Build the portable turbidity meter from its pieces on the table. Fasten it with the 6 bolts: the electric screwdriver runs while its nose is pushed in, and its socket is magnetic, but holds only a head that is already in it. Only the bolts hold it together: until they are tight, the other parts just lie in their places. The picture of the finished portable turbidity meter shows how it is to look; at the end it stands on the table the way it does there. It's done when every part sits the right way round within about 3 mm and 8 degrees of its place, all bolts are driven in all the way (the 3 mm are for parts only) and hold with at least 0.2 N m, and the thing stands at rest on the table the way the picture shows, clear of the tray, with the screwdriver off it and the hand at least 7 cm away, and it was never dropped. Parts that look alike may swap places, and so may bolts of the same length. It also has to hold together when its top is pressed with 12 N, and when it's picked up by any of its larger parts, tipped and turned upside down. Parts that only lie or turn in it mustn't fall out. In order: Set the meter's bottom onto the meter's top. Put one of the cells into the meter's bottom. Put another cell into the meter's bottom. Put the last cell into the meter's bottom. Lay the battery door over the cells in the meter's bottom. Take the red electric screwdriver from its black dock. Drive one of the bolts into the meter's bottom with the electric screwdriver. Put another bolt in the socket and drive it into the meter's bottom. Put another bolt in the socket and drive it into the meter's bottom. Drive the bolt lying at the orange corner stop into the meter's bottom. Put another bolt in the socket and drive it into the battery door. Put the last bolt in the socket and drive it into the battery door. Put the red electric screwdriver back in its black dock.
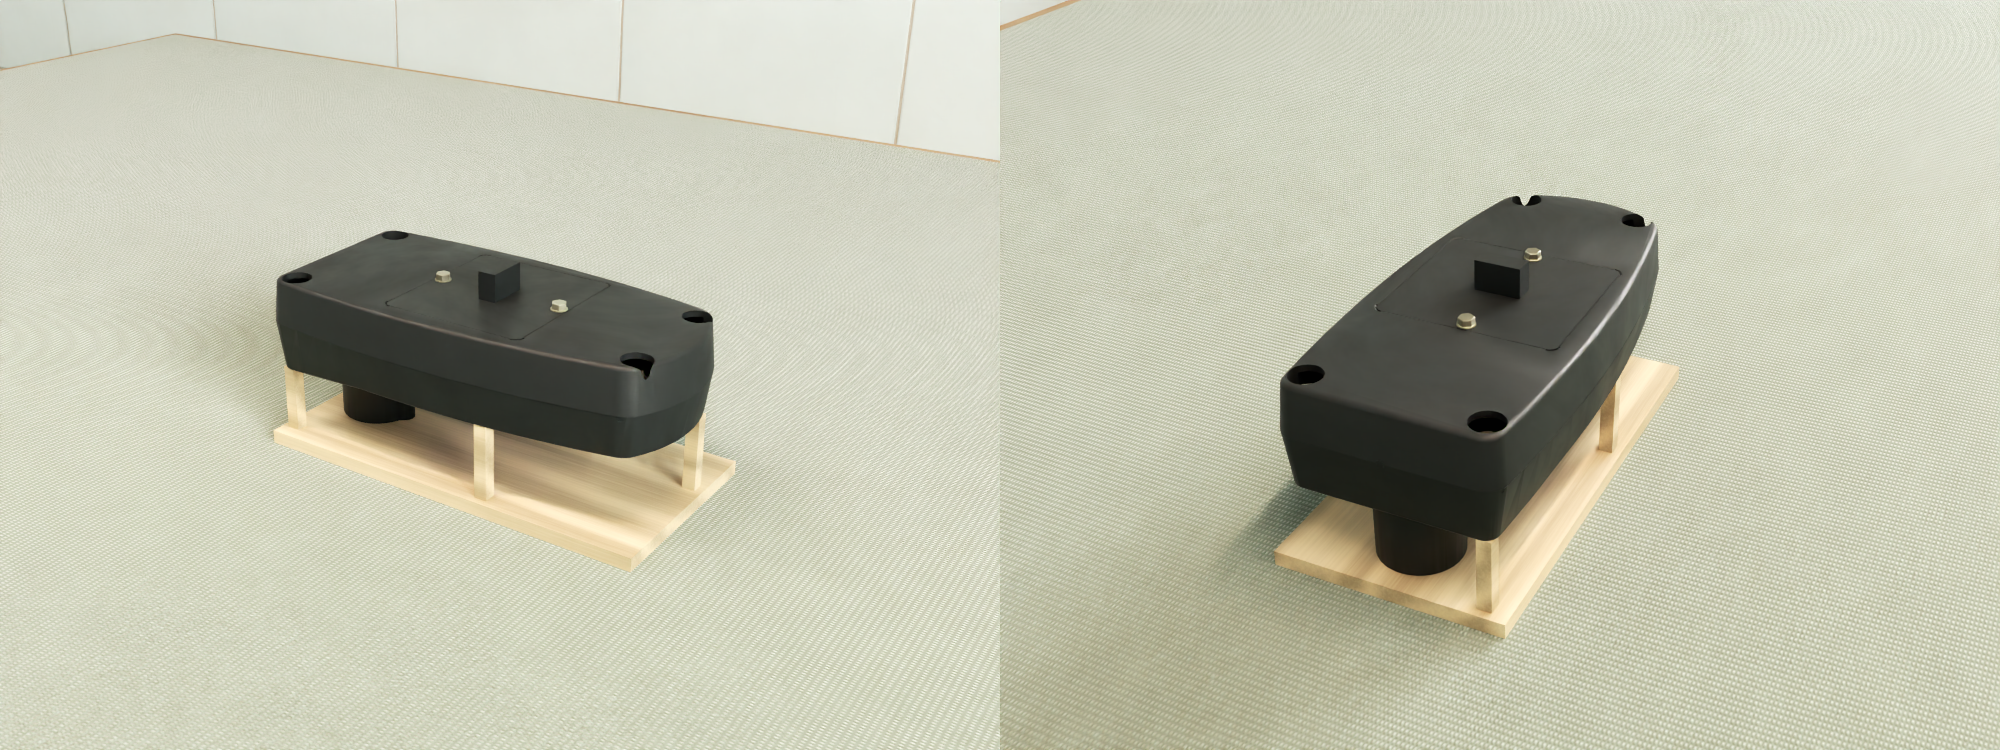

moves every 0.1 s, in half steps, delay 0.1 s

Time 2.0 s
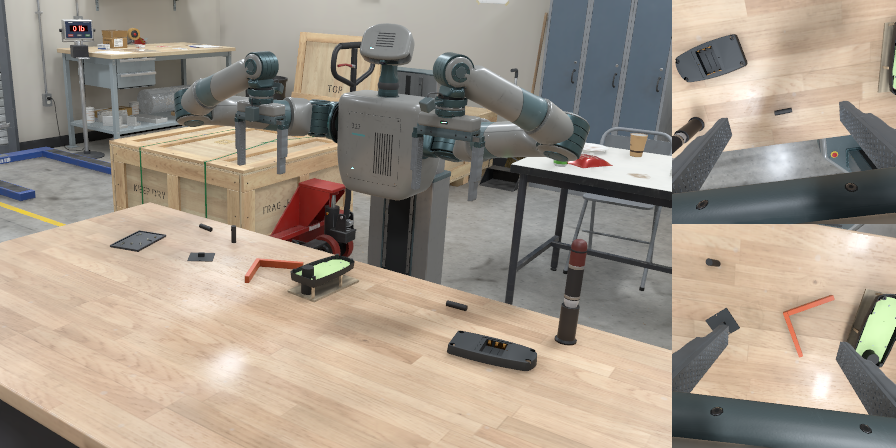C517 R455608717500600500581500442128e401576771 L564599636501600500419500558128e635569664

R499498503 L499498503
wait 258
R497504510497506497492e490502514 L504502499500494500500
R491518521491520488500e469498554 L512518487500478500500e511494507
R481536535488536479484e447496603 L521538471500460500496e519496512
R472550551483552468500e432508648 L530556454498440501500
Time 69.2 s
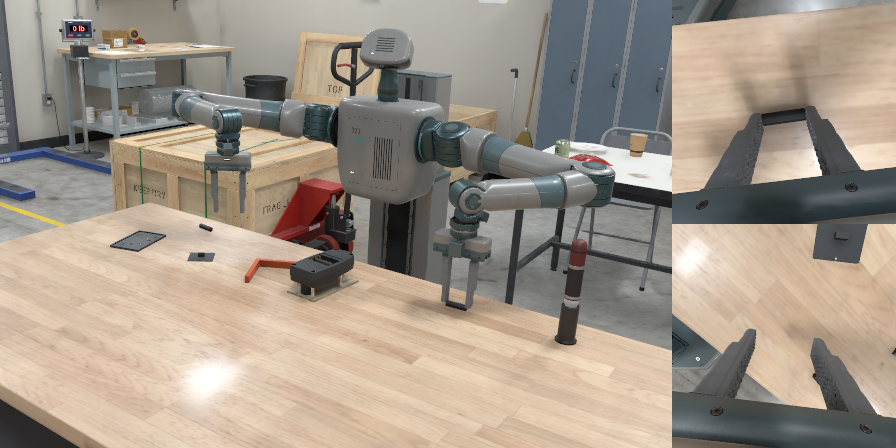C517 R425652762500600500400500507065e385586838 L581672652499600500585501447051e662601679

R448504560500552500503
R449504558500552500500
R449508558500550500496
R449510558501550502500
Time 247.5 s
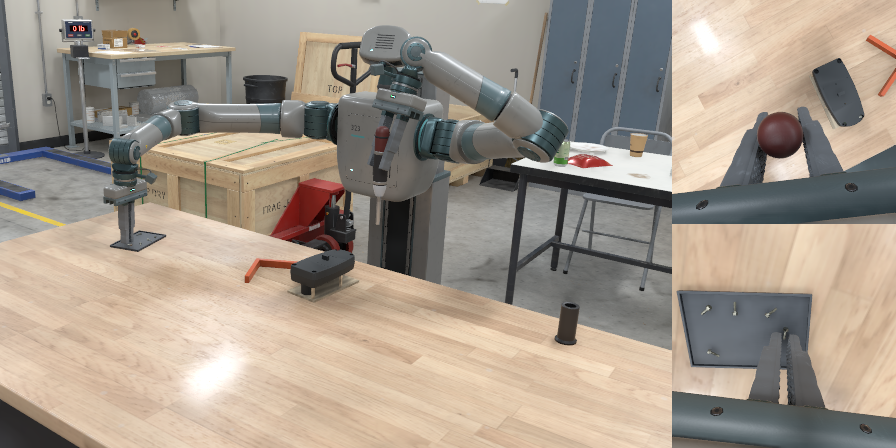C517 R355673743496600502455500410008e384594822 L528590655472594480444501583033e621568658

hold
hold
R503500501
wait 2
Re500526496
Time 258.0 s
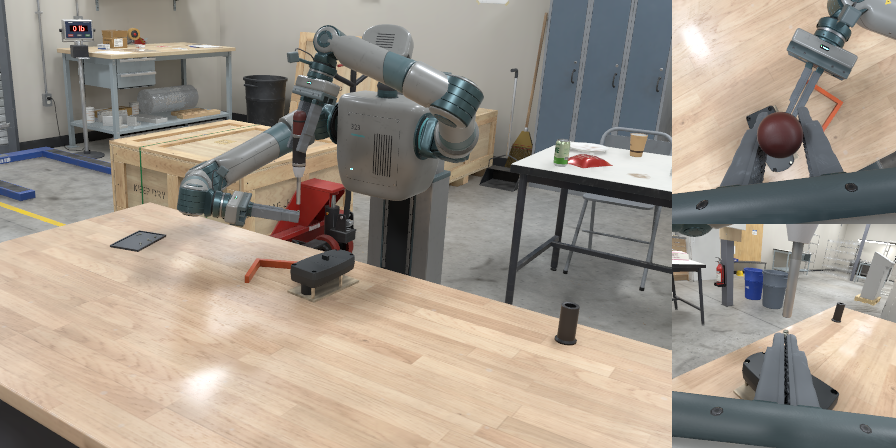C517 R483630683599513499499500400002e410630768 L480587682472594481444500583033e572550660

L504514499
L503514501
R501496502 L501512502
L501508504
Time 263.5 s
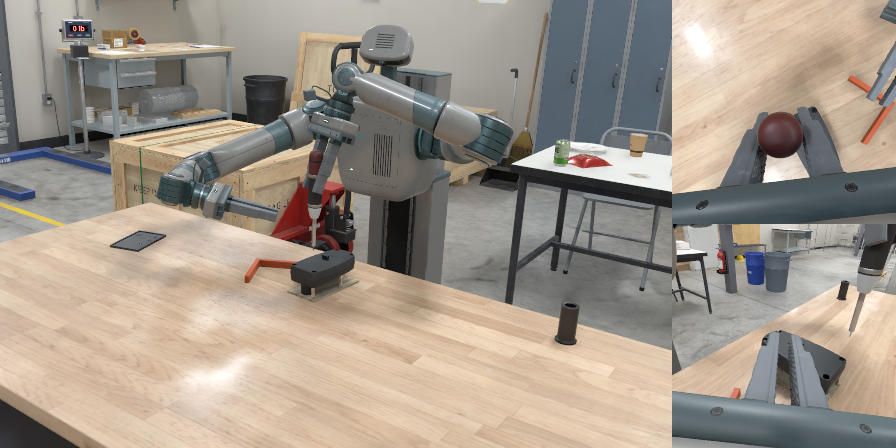C517 R463632691596528498495513401013e401621778 L491609656472594480444500583033e590571652

R387532592537514548500 L503536501
R388532594537516548500
R384532595536520549500
R384530593535522547505
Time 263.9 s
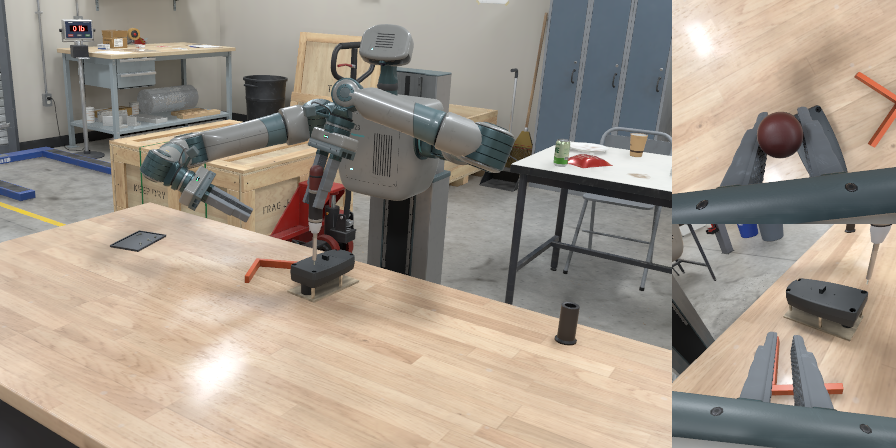C517 R442638708583556498477531408023e391610792 L491614656472594480443501582033e590574652

R383530591533524547500e467438581
R383530592531526548500
R381528592529528549500
R381524592527528548505
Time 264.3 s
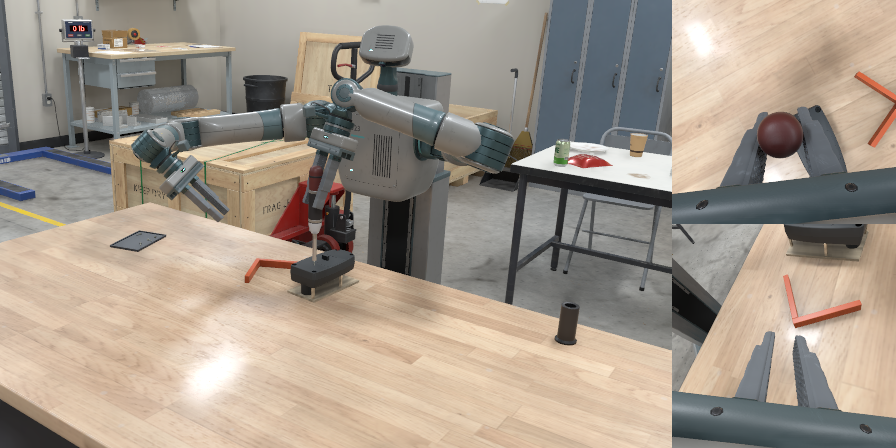C517 R425643721568574499458537418023e386601807 L491614656472594480443501582033e590574652

R383520592525530548500
R381520592522532547500
R381522592520534548500e494464579
R381524592518536549504
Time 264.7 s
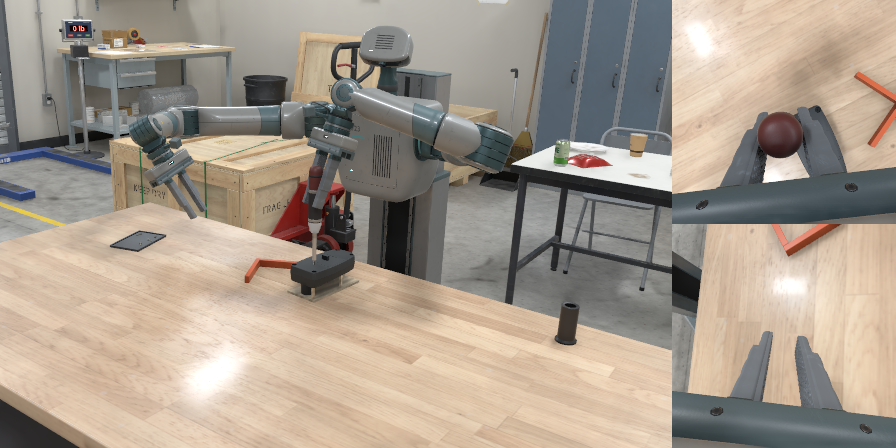C517 R405647736546589499434533432028e384595821 L491614656472594480443501582033e590574652

R381526592516538547500
R379526593514538548503
R378524591511538547500
R385530586509536546500
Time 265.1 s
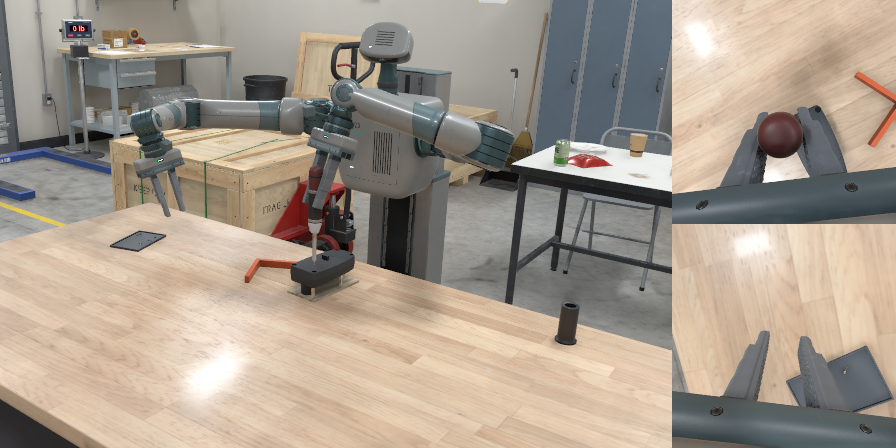C517 R385652751520598500415518451035e384591835 L491614656473594480443501582033e590573652

R399544577505534541500
R425554561503526531500
R457558538
R483548517502506510504
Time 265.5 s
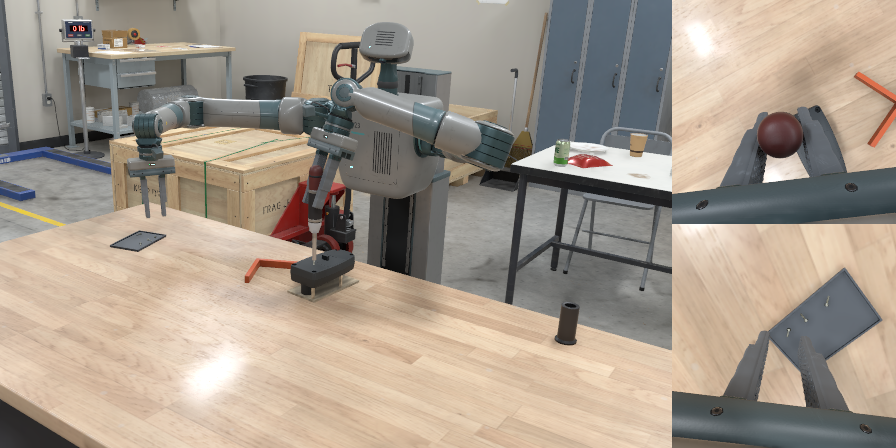C517 R371660761502600500406502466035e385593845 L491614656473594480443501582033e590573652

R498530505
R503512501499500503497
hold
hold
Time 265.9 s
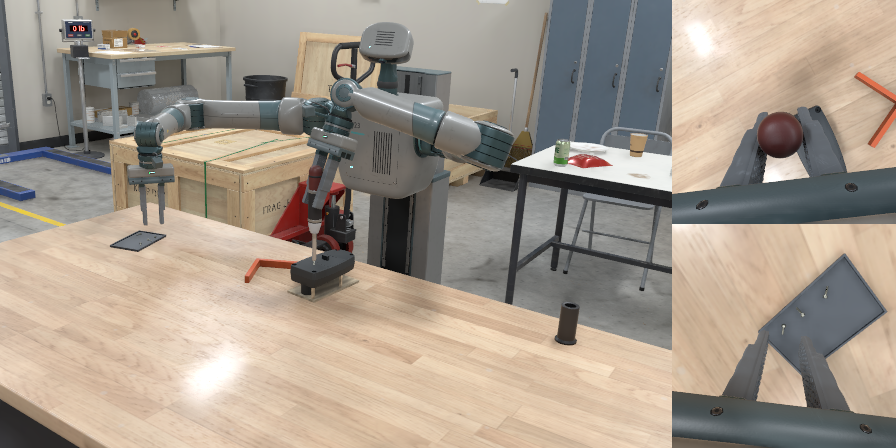C517 R370664762500600500406500466036e385594846 L491614656473594480443501582033e590573652

hold
hold
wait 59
R503502501501500502475 L505498502
R502516499 L505504502
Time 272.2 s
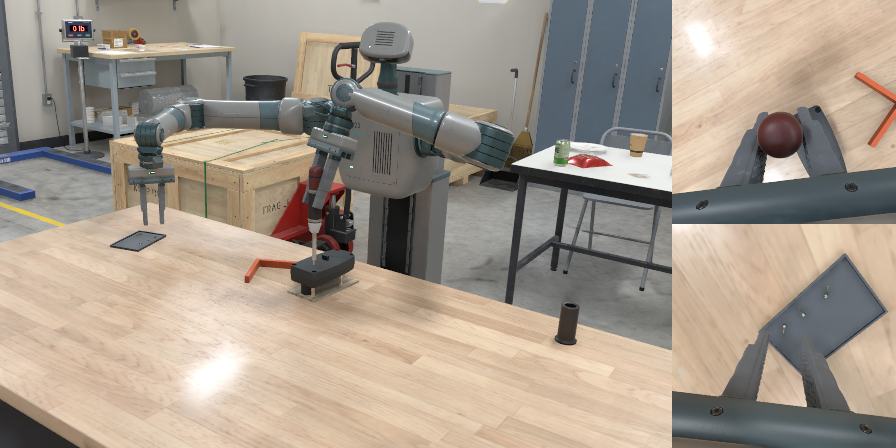C517 R371664762500600500406500466034e386594846 L491614656473594480443501582033e590573652

R502532499 L506512504
R501546497 L506520504
R502548499 L503522503
R502538499500498500500 L503520503
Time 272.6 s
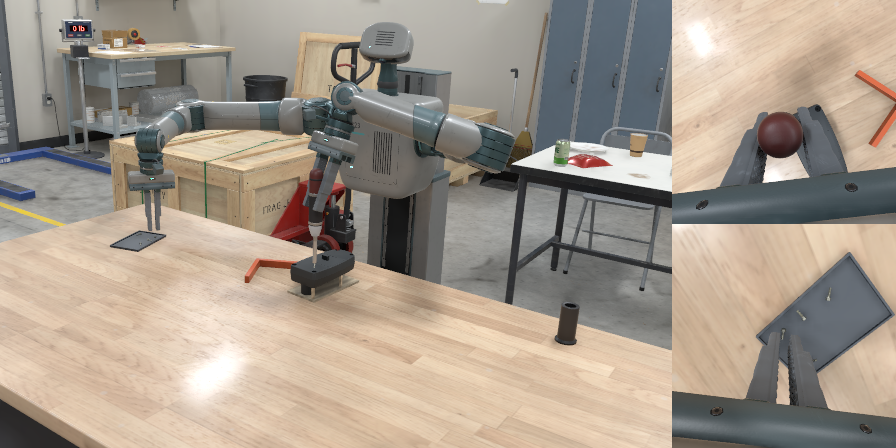C517 R370672761500600501406500466011e385597845 L492618656472594480443501582033e591575652

R503524501 L503516503
hold
hold
hold
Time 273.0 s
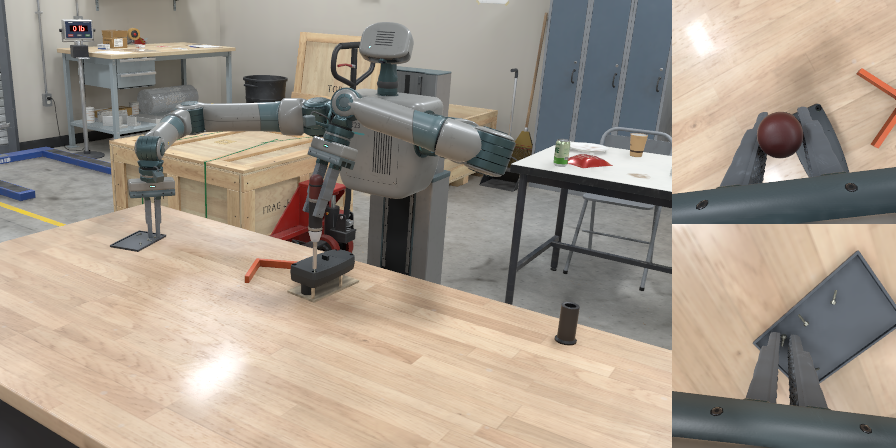C517 R370674762500600500406500465011e386598845 L492620657473594480443501582033e591576651

hold
R502498499
Re500520496 Le495520498
hold
R503498501
hold
